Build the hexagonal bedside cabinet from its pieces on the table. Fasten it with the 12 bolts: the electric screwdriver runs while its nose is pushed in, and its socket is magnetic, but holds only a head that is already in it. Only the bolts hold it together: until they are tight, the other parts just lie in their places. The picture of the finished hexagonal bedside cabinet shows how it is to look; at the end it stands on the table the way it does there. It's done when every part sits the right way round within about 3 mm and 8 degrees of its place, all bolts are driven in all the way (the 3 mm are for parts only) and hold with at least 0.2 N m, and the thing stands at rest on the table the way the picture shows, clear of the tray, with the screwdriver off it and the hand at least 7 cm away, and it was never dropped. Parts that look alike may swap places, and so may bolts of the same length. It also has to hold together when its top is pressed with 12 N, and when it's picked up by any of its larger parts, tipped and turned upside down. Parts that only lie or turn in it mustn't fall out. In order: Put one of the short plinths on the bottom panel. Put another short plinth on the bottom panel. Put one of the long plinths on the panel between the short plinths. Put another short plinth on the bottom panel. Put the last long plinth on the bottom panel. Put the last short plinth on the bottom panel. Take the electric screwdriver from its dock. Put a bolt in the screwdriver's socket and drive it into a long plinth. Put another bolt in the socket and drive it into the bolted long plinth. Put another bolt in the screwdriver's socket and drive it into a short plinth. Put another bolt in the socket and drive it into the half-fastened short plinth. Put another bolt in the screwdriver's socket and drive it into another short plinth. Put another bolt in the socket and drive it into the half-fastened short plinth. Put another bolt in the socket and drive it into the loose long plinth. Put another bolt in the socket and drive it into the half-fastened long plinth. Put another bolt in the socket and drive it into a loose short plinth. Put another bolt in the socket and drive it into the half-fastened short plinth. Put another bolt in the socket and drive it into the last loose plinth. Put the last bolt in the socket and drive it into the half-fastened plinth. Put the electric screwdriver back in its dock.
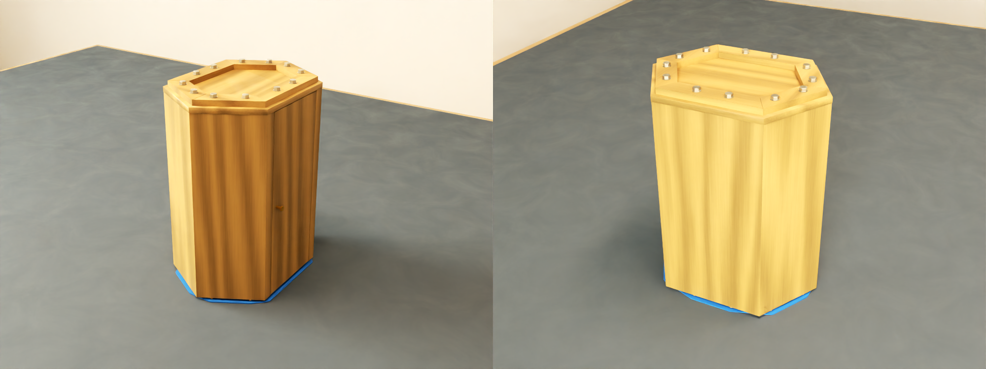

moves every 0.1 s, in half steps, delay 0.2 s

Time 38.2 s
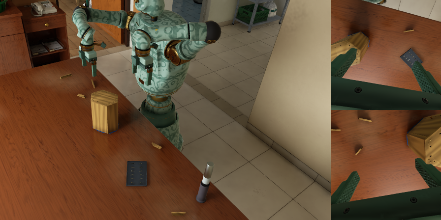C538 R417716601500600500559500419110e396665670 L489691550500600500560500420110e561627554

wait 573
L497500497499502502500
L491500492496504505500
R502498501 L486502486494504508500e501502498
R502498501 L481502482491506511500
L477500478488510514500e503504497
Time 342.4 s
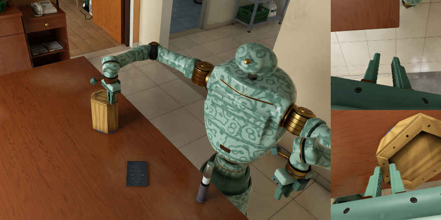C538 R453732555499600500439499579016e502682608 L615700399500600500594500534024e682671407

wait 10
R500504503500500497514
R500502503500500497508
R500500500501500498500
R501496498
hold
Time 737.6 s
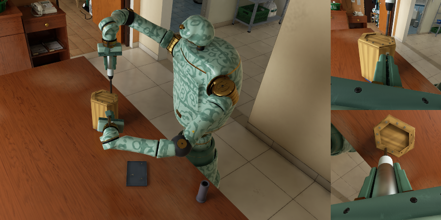C538 R450695575501600500403501475030e463653644 L455724526485511598599510514003e536716469

hold
R500508500
hold
hold
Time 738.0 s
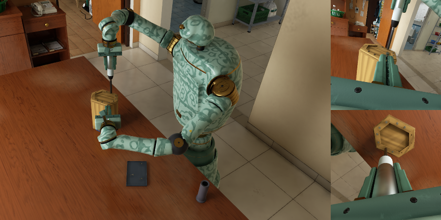C538 R450695575501600500403501475030e463653644 L452720529484500599599499516003e533719473

hold
hold
R500508500
R499508502
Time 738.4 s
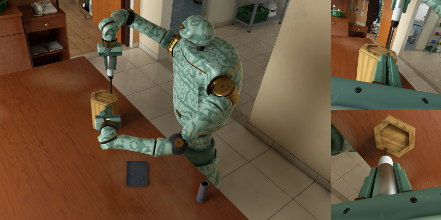C538 R450695575501600500403501475030e463653644 L452720529484500599599499516003e533719473

hold
hold
hold
hold
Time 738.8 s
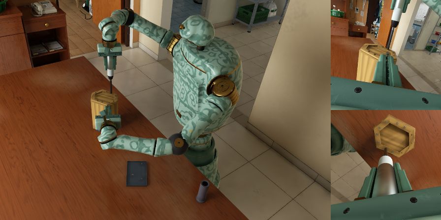C538 R449695575501600500403501475030e463653645 L452720529484500599599499516003e533719473

hold
R500508503
R499508502
R500508500
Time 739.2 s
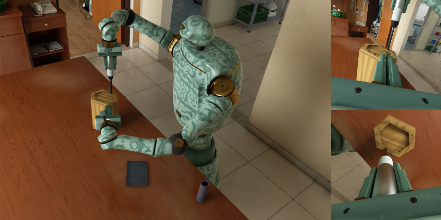C538 R449695575501600500403501475030e463653645 L452720529484500599599499516003e533719473

hold
R500508500
hold
hold
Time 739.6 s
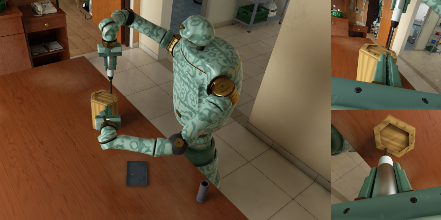C538 R450695575501600500403501475030e463654645 L452720529484500599599499516003e533719473

hold
hold
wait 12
R500502500
R501490498
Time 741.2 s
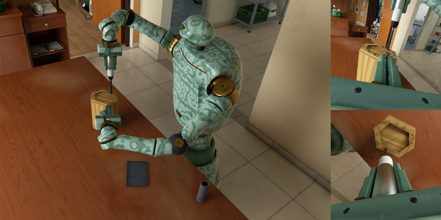C538 R450695575500600500403500475030e463654645 L452720529484500599599499516003e533719473

R501476498
R500462497 L500498500
R501442498 L502498504
R502430501 L500498513
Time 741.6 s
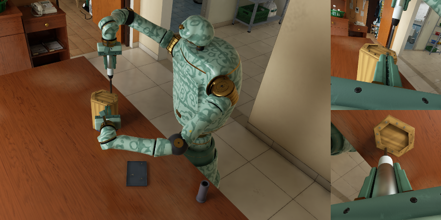C538 R449692575501600500403501475030e463652644 L452720529484500599599499516003e533719473

R500432494 L498500524
R499446483 L496500539
R497464463 L496502549
R494478448 L490502555
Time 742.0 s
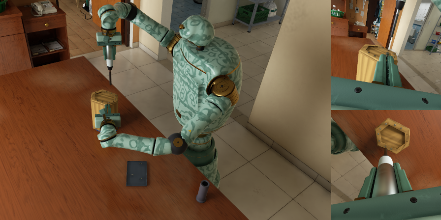C538 R449679574501600500403501475030e466645642 L451720532484500599599499516003e533719474

R493488440 L489502556
R493492440 L489500559
R496494449 L492500556
R498496465 L493498552
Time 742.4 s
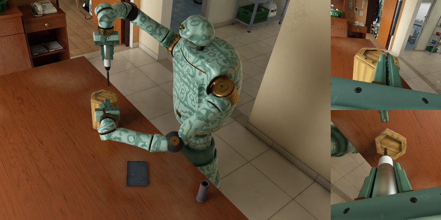C538 R448675563501600500403501475030e467641631 L449721544484500599599499516003e530721479

R500498482 L495498540
R501498493 L497498529
L500500516
hold
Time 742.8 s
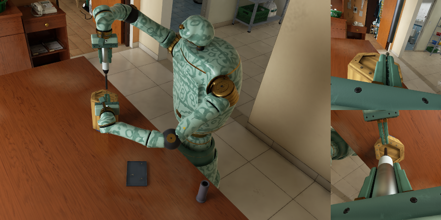C538 R447675556500600500403500475030e468640622 L447720554484500599599499516003e527722484

hold
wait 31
L502496501
L500488506
L498482509
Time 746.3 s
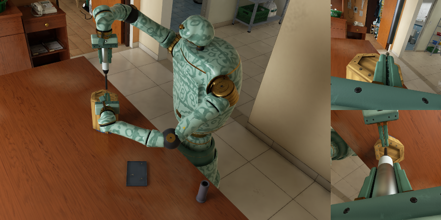C538 R447675556500600500403500475030e468640622 L447720555484500599599499516003e527722485

L498484509
L499488504
L502488501
L502488501
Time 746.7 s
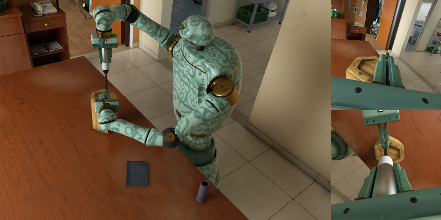C538 R447675556500600500403500475030e468640622 L447718556484500599599499516003e526721485

L502490501
L502490501
L502488501
L500488503
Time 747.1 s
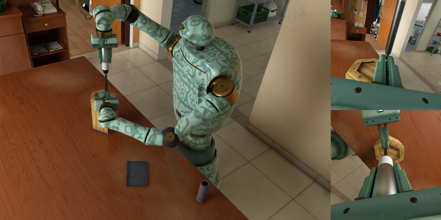C538 R447675556500600500403500475030e468640622 L447716556484501599599499516003e526721485

L500488500
L502486501
hold
L502492501
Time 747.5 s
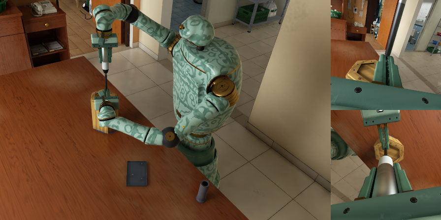C538 R447674556500600500403500475030e469640622 L447715557484501599599499517003e526720484

L502496501
L500498500
L503502500
L503502500
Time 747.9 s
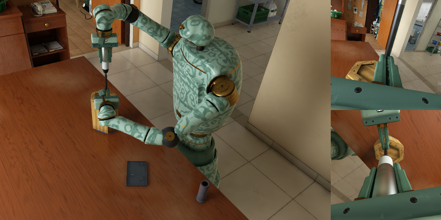C538 R447674556500600500403500475030e469640622 L447714556484501599599499516003e526720484

L503502500
hold
hold
hold
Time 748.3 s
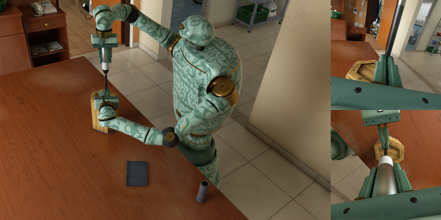C538 R447675556500600500403500475030e468640622 L447715556484501599599499516003e526720484

hold
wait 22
L502498501500500500512
hold
hold
